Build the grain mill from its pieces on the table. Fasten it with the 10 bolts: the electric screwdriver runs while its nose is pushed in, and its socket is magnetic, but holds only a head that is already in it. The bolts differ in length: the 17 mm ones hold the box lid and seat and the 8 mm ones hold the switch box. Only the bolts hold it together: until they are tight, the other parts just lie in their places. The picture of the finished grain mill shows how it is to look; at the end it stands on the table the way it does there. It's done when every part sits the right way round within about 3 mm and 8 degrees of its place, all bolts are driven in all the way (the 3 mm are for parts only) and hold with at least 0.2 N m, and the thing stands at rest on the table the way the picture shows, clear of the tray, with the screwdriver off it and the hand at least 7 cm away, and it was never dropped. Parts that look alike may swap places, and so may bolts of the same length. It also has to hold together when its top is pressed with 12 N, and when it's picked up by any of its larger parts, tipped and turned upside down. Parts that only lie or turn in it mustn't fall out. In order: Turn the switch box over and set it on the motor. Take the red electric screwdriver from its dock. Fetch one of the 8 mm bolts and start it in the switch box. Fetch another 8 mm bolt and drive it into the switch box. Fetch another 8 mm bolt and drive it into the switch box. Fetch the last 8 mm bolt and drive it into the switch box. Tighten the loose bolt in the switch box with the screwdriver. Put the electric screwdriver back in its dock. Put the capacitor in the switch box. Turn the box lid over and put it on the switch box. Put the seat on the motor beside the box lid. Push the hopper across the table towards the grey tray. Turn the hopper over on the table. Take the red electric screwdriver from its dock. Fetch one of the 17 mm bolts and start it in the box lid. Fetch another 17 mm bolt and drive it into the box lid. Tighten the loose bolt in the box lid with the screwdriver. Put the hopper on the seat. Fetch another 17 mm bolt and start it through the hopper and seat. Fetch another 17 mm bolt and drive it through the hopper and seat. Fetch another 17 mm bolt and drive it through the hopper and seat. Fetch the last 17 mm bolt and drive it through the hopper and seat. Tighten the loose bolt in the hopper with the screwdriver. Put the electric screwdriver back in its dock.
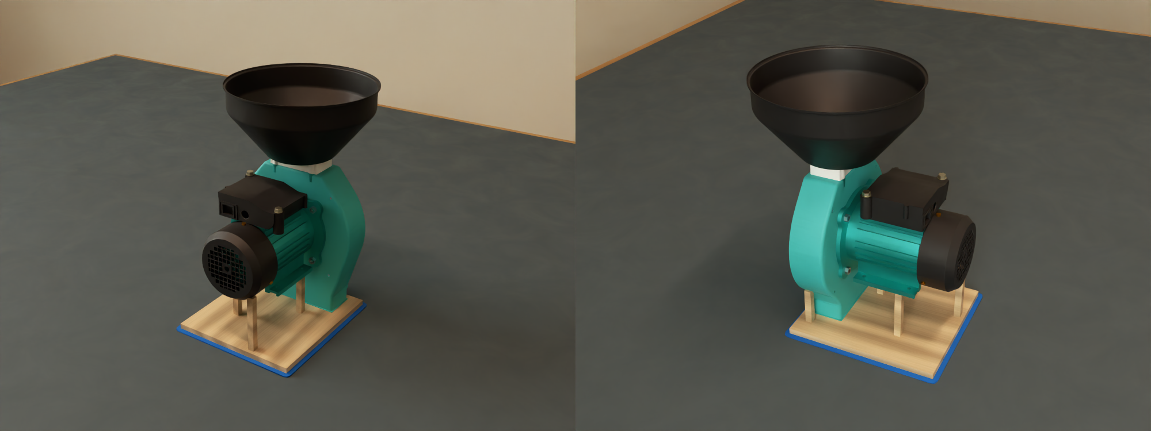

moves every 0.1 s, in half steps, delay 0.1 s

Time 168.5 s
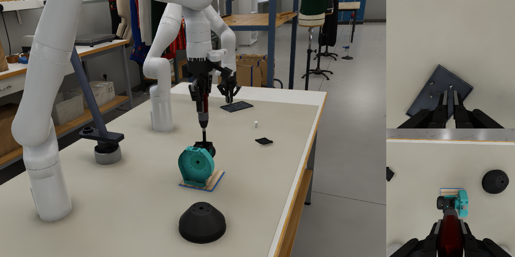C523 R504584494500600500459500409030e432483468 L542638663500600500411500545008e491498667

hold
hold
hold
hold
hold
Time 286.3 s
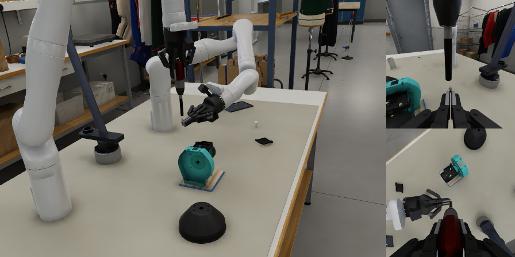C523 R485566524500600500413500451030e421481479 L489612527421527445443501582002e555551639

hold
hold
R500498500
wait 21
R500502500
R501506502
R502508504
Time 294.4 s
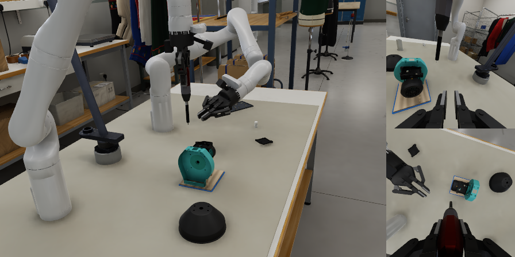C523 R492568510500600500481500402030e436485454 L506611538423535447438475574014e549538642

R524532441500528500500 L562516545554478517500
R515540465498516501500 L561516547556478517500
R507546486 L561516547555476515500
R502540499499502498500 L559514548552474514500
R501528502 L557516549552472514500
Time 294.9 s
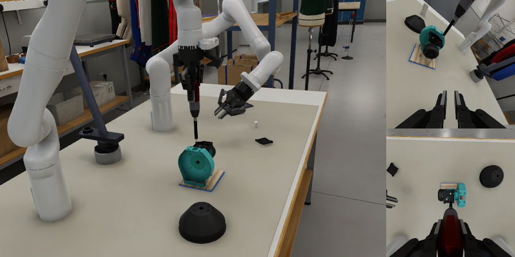C523 R497577496499600500459500409030e436485449 L522614551427548452433437538014e544524636

R501514502 L554514552552470514500
Re508504494 L553512553551470512500
L549514555551468510500
L543514555551466510500
L540514559549464511500
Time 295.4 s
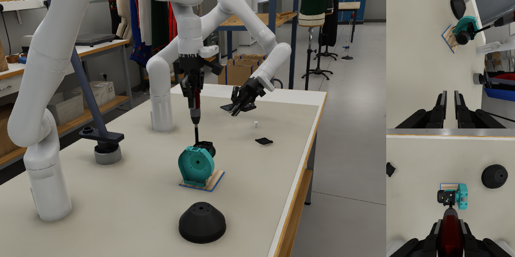C523 R497582497500600500459500409030e437486448 L536617565433561458438423486014e540515629

L536512561548464509500
L533512564547462507500
L529510564545462506500
L526510567545460506500
L523512566544458504496
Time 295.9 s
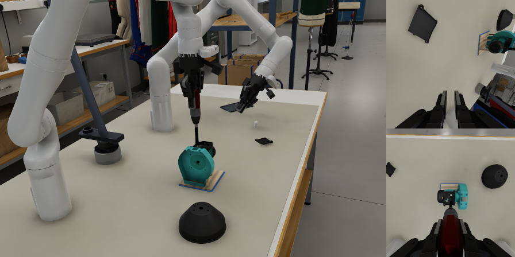C523 R497582497500600500459500409030e437486448 L544619581441573465459436436014e536509625

L519514571544458504500
L513516573541456503500
L511514574540456502500
L509512577540454502500
L507512578538454501500
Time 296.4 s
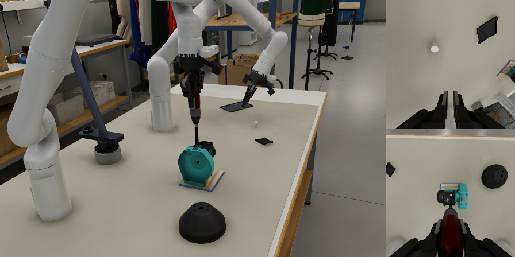C523 R497582497500600500459500409030e437486448 L549623599451583473494466406010e532504622

L505512579538454501500
L505510579537452499500
L504510577534450498500
L508512580533450496500
L507512578533450496500
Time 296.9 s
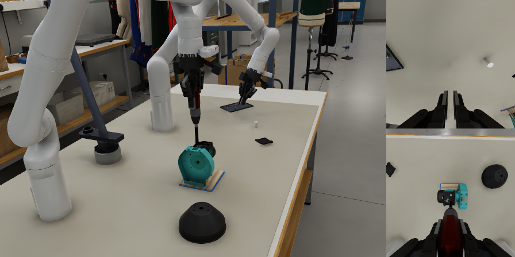C523 R497582497500600500459500409030e437486448 L550625619461590482537497407010e528500620

L507512578532450494500
L509512577530448493500
L508512575527448492500
L509510577527448492500
L508510580526446490500
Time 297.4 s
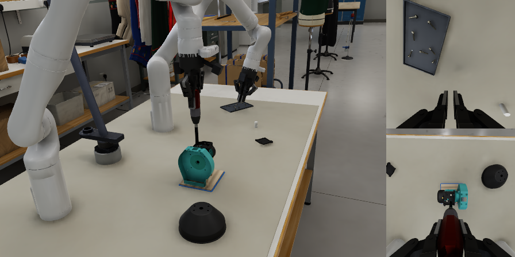C523 R497582497500600500459500409030e437486448 L552629639472595491576517437010e527499619

L506510581526446488500
L504516573522452490500
L504522557517460490500
L499528538512474492500
L497526519
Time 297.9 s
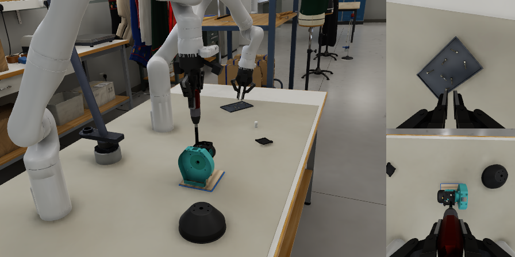C523 R497582497500600500459500409030e437486448 L554633658482598500597518481010e528501620

L496520502502498499500
L497510499
hold
hold
hold
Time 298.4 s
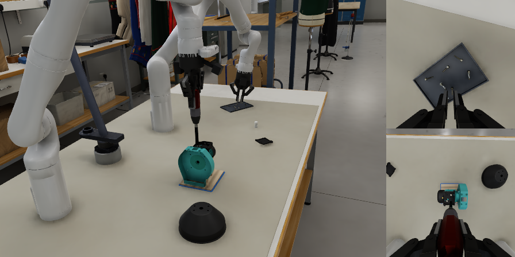C523 R497582497500600500459500409030e437486448 L554638660484599502598517487010e530502621

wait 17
R502502499
R502504499
R501504497
R500502500
R502502499
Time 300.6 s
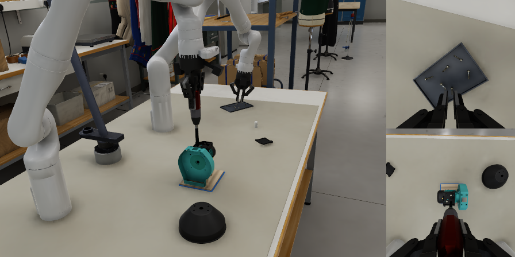C523 R498582496500600500459500409030e438486448 L554637660484599502598516486010e530502621

R500502500
R500504500
hold
hold
hold
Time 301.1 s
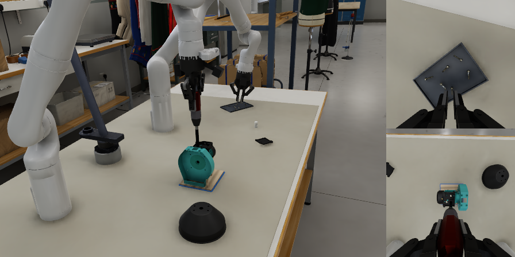C523 R498584496500600500459500409030e438486448 L554637660484599502598516486010e530502621

hold
hold
hold
R500500500
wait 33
L501506502
R501502502 L501518502500502500500
R501504502 L500528500
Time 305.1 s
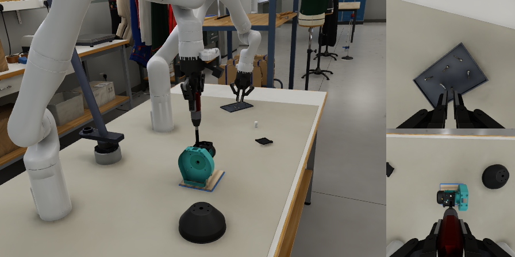C523 R498584496500600500459500409030e438486448 L554638660484599502598516486010e530502621

R501506502 L498526496
R500506500 L497522499
L498516501
L498512501
hold
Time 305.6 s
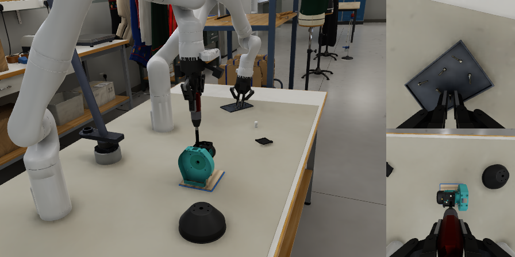C523 R498584496500600499459499409030e438486449 L554644660484599502598517486010e533505622

hold
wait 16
R500506500 L500502500500500500490
R500508500
R500512500
R500514500
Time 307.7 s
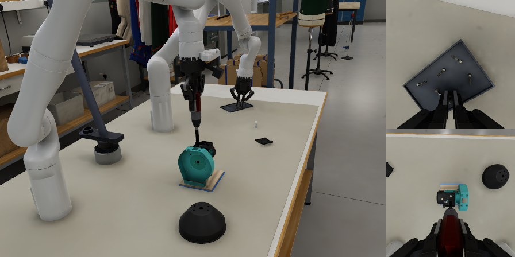C523 R498584496500600499459500409030e438486449 L554644660484599502598516485006e533506622

R500514500
R500514500
R500516500 L499500498
L498492501
L502482504499504498500
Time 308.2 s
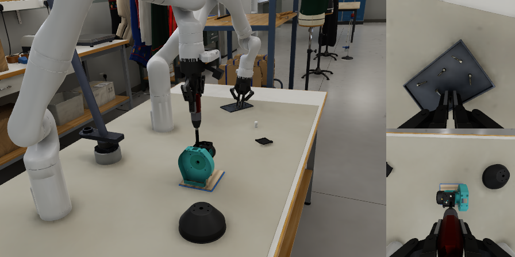C523 R498585496500600499459499409030e439486449 L554644660484599502598516486006e533506622

L508482512498516490500
L508490518495526485500
L508496523494530481500
L510498522495530480500
L506504513498520486500
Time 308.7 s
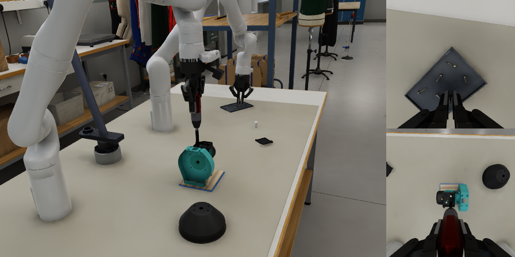C523 R498585496500600499459499409030e439487449 L555642663493600501595507470006e527501628

L502510504499510492500
L500512500
L501512502500500500514
L500510500498500501506
L500504500500500500500
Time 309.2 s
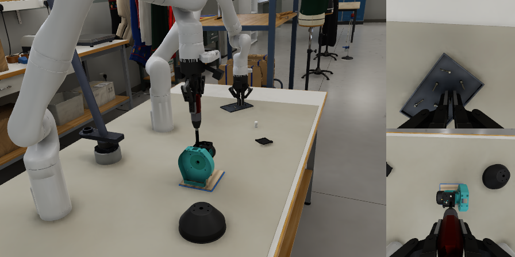C523 R498585497500600499459499409030e439487449 L555644665500600500592500460006e524500634

hold
hold
hold
hold
hold
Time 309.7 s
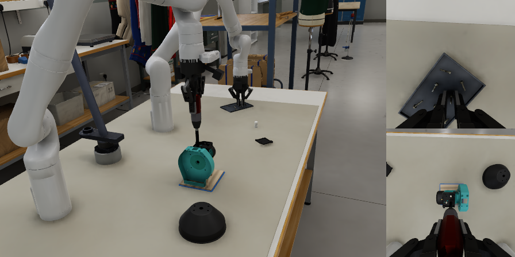C523 R498586496500600499459499409030e439487449 L555644665500600500592500460012e524501634

L500496500
L500482500
L502468499
L502462499
L500470500
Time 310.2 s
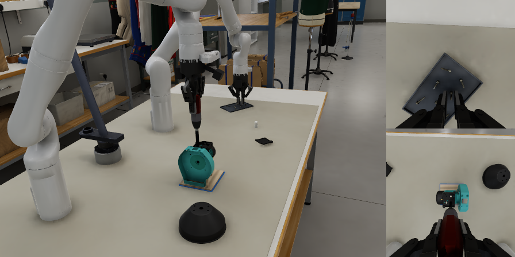C523 R498586496500600499459499409030e439487449 L555641665500600500592500460012e522499633

R500510500 L498482501
hold
hold
hold
hold
